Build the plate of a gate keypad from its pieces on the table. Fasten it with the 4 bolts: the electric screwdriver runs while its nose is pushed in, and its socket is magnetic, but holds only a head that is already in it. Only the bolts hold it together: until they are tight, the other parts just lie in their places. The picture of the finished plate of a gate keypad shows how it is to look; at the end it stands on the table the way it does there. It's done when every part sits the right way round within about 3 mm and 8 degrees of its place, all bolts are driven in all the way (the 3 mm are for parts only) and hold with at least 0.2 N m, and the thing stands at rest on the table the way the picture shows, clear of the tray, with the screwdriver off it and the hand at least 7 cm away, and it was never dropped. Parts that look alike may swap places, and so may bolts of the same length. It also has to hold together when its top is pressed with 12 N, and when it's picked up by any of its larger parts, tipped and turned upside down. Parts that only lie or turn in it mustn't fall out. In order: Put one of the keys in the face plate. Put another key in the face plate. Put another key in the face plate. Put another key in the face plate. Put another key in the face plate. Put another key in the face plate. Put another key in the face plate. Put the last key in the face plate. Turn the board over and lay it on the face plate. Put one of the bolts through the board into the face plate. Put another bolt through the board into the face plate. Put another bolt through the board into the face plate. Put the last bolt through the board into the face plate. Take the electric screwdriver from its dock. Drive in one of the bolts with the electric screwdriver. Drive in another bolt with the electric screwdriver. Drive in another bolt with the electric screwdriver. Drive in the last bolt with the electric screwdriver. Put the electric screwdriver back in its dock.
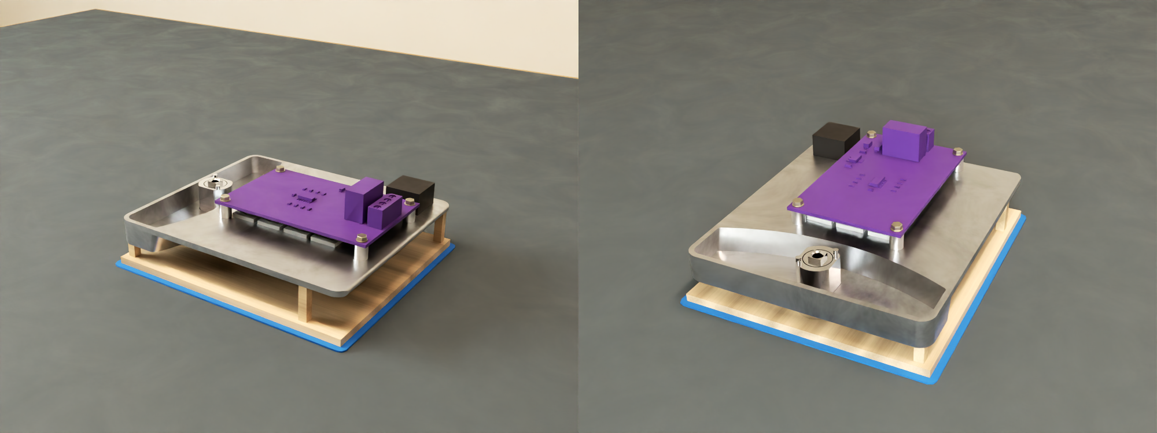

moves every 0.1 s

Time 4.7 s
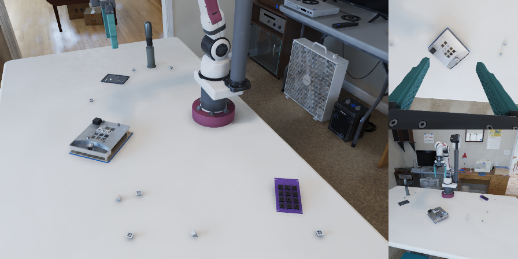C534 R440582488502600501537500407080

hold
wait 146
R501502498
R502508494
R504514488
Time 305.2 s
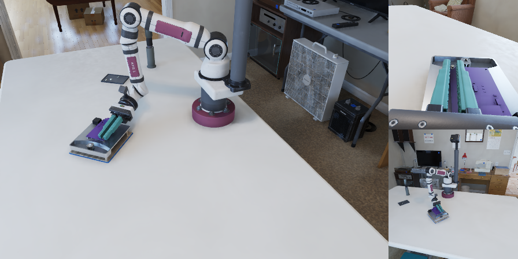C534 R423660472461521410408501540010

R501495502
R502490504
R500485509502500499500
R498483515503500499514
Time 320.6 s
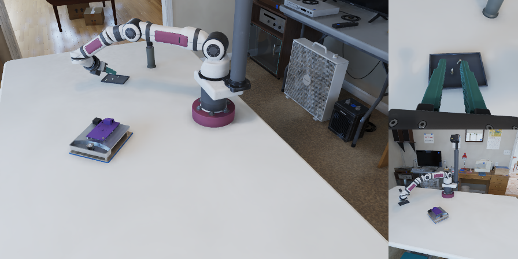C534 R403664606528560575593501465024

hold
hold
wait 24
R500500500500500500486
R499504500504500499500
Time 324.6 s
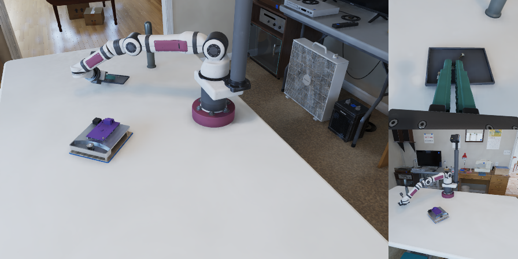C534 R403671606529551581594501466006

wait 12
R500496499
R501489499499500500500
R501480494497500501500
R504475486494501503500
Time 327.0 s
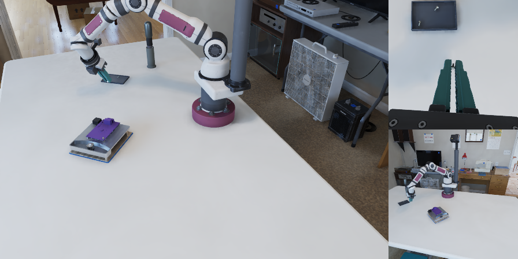C534 R408656568517585549593502464006

R507497443477502508500
R507495445477502508500
R507495445477501508500
R508495444477501508500
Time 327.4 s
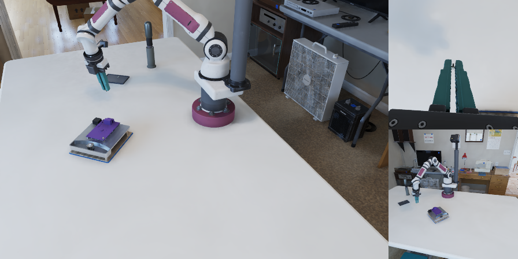C534 R411654545506598521592502462006

R509496443478501508500
R509496444479501508500
R508496446480501507500
R507495448482501506500
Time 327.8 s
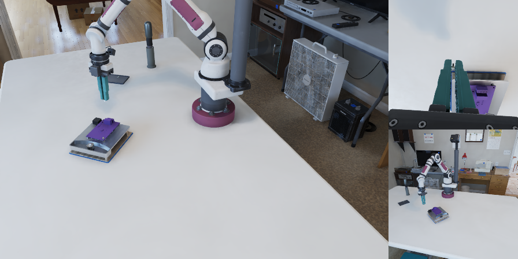C534 R415653522495600493592502460006

R506497454484500505500
R506502460487500505500
R504508470490500504500
R502513481493500502500
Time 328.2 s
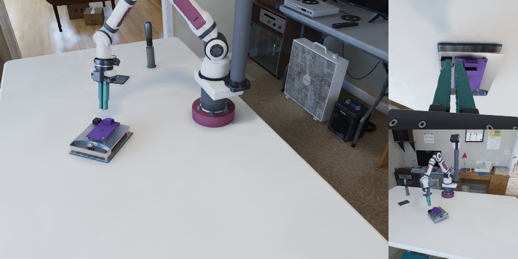C534 R417654506489597476591501459006

R501512491496500501500
R500507497
hold
hold
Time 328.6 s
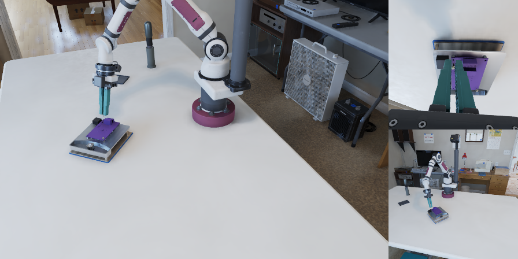C534 R417657504488596473591500459006

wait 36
R500501499
R499504498
R499506498
R500506499
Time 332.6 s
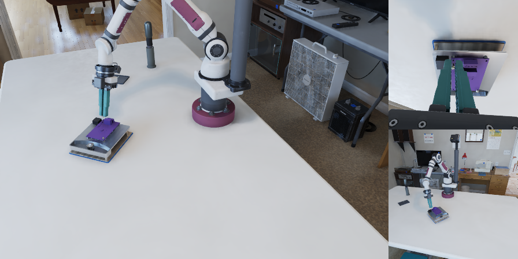C534 R417658503488596473591500459006

R500505500
R500504500
R500503500
R500503500
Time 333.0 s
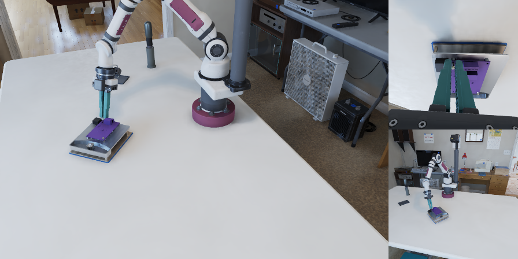C534 R417660503488596473591500459006

hold
R500502500
hold
R500502500
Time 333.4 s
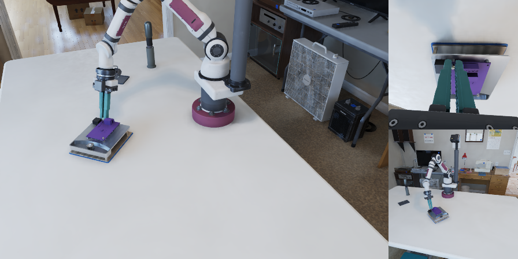C534 R417661503488596473591500459006

hold
hold
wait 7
R500499500
R499499500
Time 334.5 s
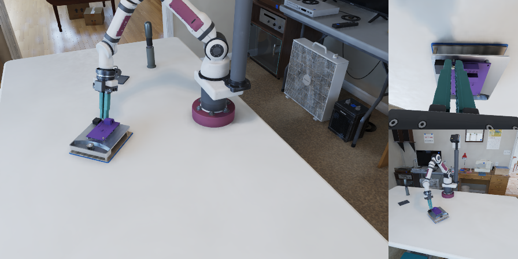C534 R417661503488596473591500459006

R499500500500500500514
R499501500500500500504
hold
R501500499
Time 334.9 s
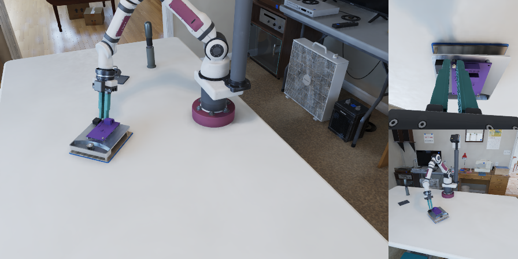C534 R417661503488596473591500459010

hold
hold
hold
hold
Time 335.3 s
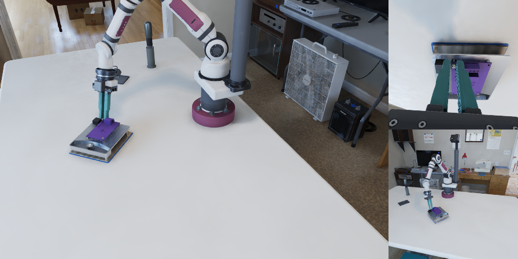C534 R417661503488596473591500459010

hold
hold
hold
hold
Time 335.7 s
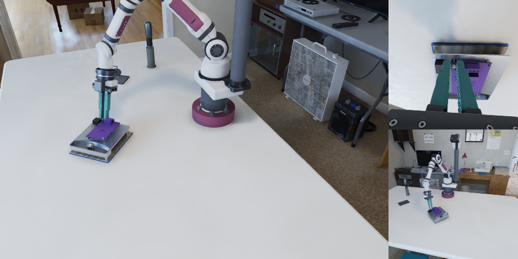C534 R417661503488596473591500459010

hold
hold
hold
hold
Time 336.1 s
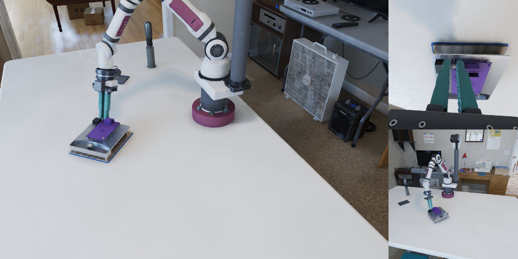C534 R417661503488596473591500459010

hold
hold
hold
hold
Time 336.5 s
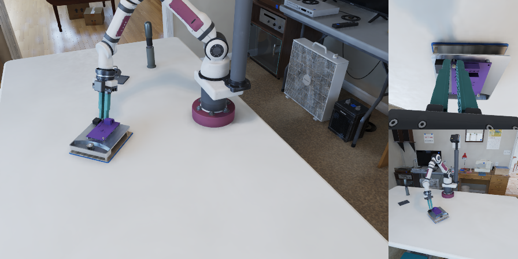C534 R417661503488596473591500459010

hold
hold
hold
hold
hold
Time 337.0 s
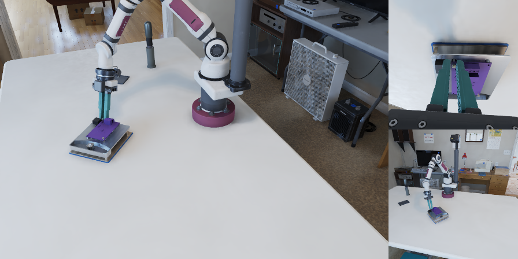C534 R417661503488596473591500459010

hold
hold
hold
hold
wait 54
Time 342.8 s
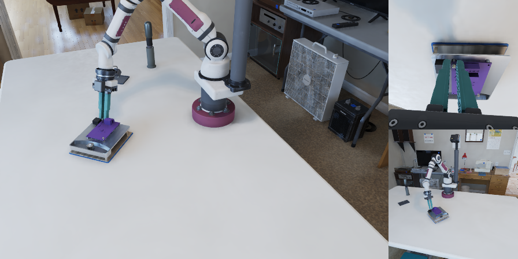C534 R417661503488596473591500459010

R500497500
R501492501
R500488504
R498485510
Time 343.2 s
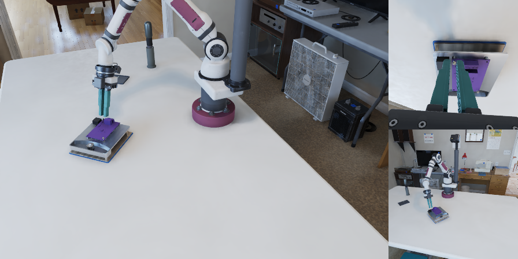C534 R417657504488595473591500459010

R496488520501500499514
R493494531502501499500
R491500541503501498500
R491503549504502498500
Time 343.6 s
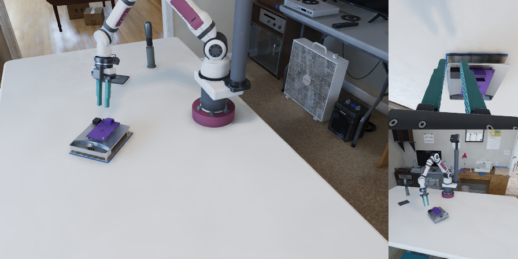C534 R414655518489596475591499458024

R492504553505502498500
R491504554506502498500
R490504556506502497500
R489504556506502497500
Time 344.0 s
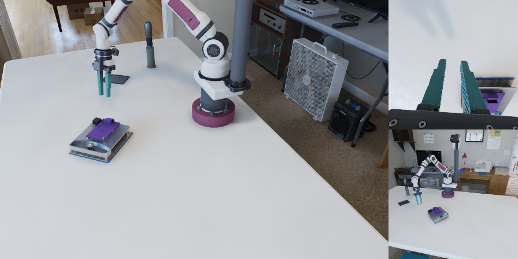C534 R410657540492598482590499456024

R489505556506502497500
R489505557507503498500
R489505557507503498500
R488505556507502498500
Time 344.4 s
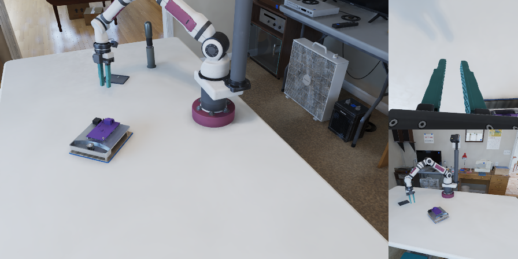C534 R406658563496599489588499453024

R488505554506502498500
R488504554506502498500
R487505554506502498500
R485506555506502498500
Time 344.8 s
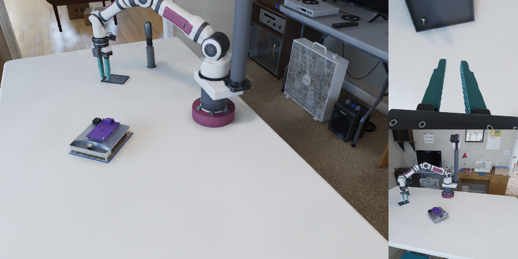C534 R400660585499600496587499450024

R486508550505502499500
R489509542504501499500
R493510532
R495512523503501500500
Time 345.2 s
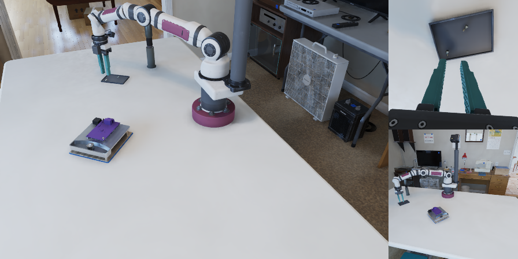C534 R397663600501600500586499449024

R496511515
hold
hold
hold
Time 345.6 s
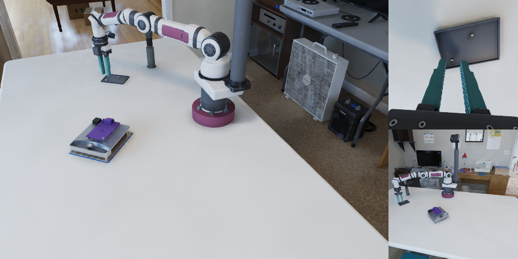C534 R396666603501600502586500448024

hold
R500500500
hold
hold
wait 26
